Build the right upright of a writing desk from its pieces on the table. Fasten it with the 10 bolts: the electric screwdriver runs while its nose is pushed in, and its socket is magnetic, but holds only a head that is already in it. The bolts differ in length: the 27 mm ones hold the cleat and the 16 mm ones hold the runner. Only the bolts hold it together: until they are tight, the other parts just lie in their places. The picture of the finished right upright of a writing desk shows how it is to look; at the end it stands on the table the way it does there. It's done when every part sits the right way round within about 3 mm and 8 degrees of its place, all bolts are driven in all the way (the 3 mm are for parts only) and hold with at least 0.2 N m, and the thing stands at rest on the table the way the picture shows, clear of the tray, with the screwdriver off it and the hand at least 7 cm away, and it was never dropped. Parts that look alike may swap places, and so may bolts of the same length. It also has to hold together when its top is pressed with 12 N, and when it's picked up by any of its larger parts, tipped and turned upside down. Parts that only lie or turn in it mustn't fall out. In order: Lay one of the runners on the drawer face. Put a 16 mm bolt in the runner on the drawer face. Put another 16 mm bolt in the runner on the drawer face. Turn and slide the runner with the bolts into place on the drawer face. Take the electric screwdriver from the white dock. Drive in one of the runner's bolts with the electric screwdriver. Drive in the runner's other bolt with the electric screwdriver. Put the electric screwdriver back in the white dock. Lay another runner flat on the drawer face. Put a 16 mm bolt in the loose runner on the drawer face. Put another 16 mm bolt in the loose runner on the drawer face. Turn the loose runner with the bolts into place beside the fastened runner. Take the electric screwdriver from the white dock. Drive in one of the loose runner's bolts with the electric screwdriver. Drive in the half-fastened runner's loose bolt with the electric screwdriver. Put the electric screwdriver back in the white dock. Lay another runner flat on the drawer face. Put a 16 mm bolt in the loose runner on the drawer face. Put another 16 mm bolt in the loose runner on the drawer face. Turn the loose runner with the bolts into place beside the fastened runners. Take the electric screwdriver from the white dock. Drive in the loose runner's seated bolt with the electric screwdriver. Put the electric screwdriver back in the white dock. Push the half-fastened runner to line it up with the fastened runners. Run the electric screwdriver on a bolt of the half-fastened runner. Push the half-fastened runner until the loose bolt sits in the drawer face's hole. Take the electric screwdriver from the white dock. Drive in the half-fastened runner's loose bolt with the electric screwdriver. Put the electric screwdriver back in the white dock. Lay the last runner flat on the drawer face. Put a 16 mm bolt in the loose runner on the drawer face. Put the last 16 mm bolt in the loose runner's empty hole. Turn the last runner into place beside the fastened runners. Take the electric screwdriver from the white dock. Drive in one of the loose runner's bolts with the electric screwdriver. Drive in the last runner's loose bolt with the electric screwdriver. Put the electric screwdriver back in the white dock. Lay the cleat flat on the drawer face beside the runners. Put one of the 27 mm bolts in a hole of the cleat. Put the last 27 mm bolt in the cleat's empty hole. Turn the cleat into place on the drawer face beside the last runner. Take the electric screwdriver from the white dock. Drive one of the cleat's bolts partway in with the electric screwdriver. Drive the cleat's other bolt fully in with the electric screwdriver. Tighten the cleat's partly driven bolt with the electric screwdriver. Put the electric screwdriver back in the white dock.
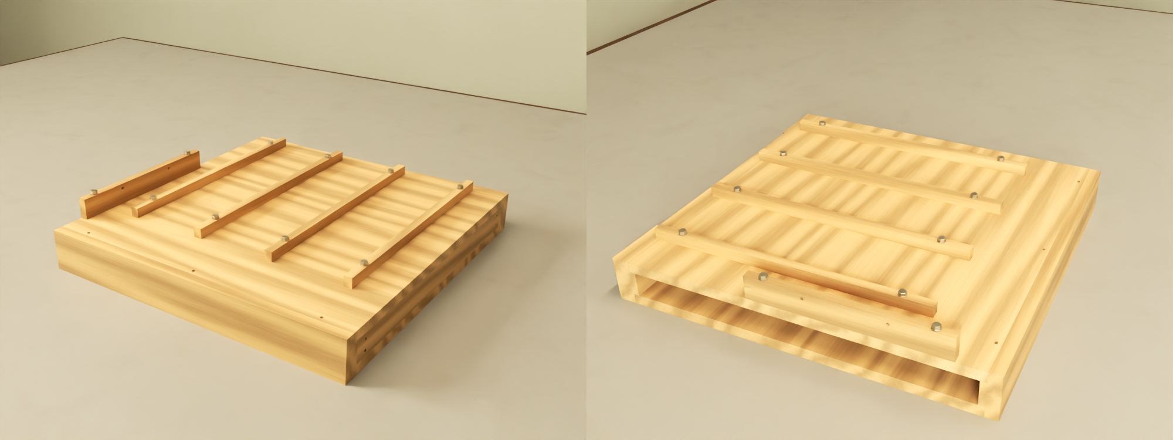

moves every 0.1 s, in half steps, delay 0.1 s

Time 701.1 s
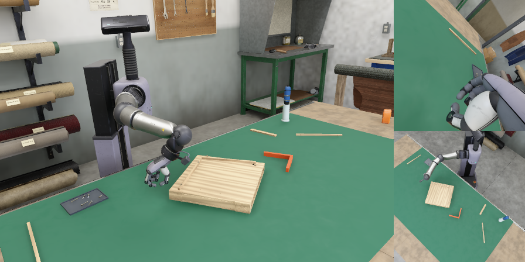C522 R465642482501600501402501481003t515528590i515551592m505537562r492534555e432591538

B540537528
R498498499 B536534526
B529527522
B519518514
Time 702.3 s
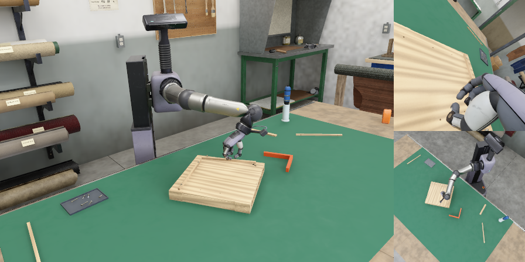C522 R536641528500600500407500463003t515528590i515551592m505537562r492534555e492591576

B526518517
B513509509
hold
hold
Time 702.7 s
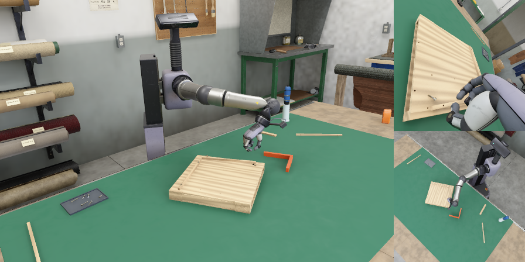C522 R555641543500600500409500458003t515528590i515551592m505537562r492534555e508591588

hold
hold
hold
hold
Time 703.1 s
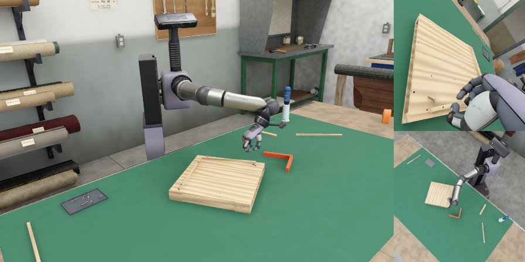C522 R553641542500600500409500458003t515528590i515551592m505537562r492534555e508591588

hold
hold
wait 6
R499502502
R497520501
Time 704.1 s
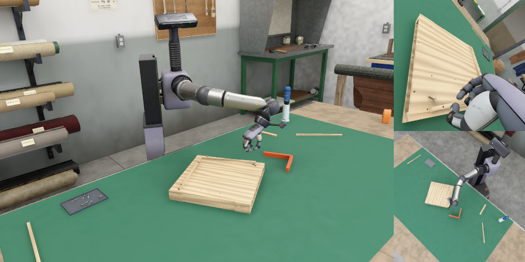C522 R554641542500600500409500458003t515528590i515551592m505537562r492534555e508591588

R497540501
R496552500
R496550500
R496536500
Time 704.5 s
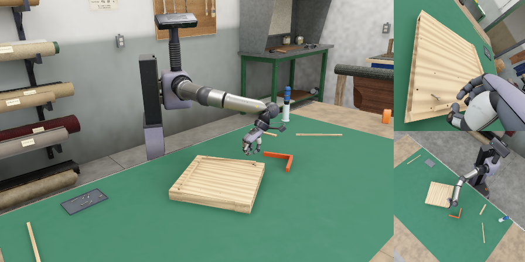C522 R553646542500600500409500458003t515528590i515551592m505537562r492534555e508592588

hold
hold
hold
hold
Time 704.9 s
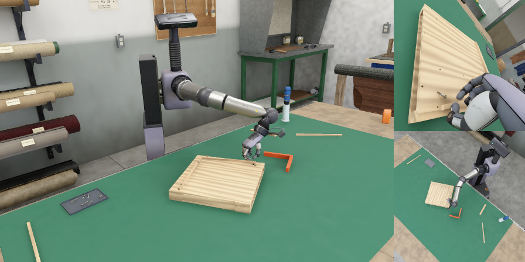C522 R553651542500600500409500458003t515528590i515551592m505537562r492534555e509593588

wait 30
R502500492498502499500
R505504480498504499500
R506510474
R509514473500504500500
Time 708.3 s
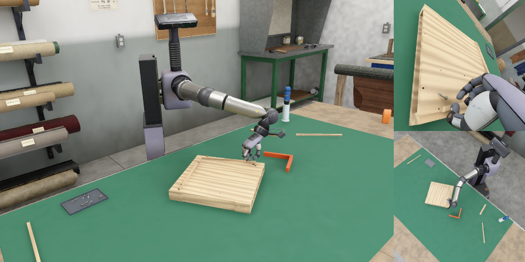C522 R553652541500600500409500459003t515528590i515551592m505537562r492534555e510592589

R507516481
R504516491
R501512498
hold
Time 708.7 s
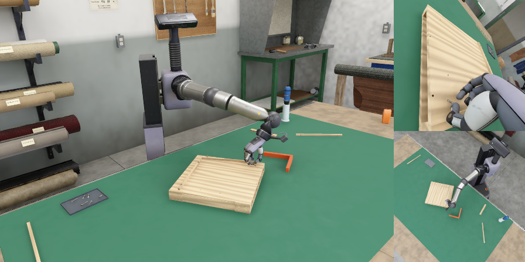C522 R554654537500600500408500461003t515528590i515551592m505537562r492534555e517594592

hold
hold
hold
R499498502
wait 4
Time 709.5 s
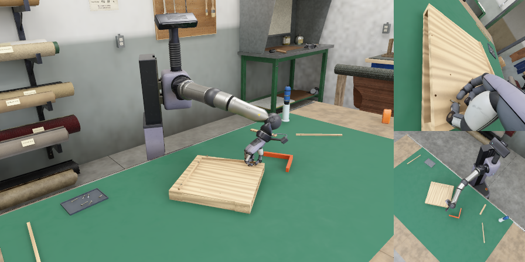C522 R555655537500600500408500461003t515528590i515551592m505537562r492534555e517595593

hold
hold
R498500504
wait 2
R499500502t500502500i500499500
R499500502t500505498i500496498m500500499r500500499
R499500502t500506498i501495498m500500497r500500497
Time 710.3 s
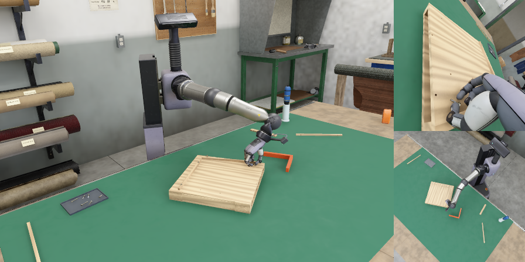C522 R554656537500600500408500461003t515528590i515551592m505537562r492534555e517595593

Rt501506498i501495498
R499500502i501496498m500500497
Rt500503499m500500497r500500498
R498500504t500504499i500497499r500500498
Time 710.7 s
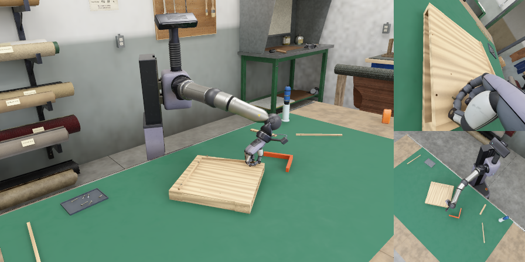C522 R555656537500600500408500461000t515534589i516546590m505537559r492534552e518595593

Rm500500497r500500498
Rt500503499r500500498
Rt500501499i500498499m500500498r500500498
Rt500503499i501496499m500500498r500501498
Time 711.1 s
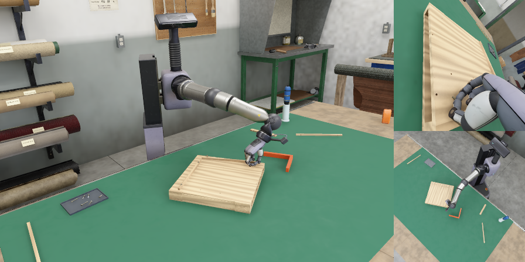C522 R555656537500600500408500461000t515535589i516546590m505537555r492534550e517595593

Ri501496498
R499500502m500501498r500501499
Rt500504498r500501499
hold
R499500502
hold
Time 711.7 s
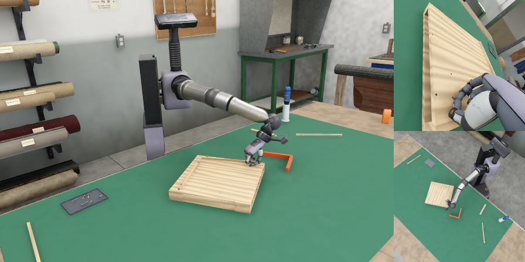C522 R555656537500600500408500461000t515535589i516546590m505538553r492536547e518595593

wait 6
Re532464525
hold
hold
hold
